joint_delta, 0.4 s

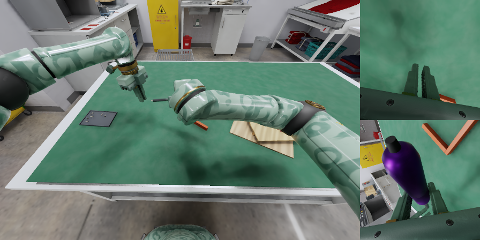R joints 89 17 -77 120 69 -123 31, 561 1 168, 79 13 -60, -59 -10 -80, 31. L joints 110 27 -95 68 136 -105 136, 632 167 113, -7 -14 -99, 90 -45 0, 8. Torso joints 188. Base. Head 0 50. Camera 214 0 456, 65 0 -76, 0 -100 0

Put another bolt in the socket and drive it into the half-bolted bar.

R542646563517633571241470 L461578544495448435208501 B500500500
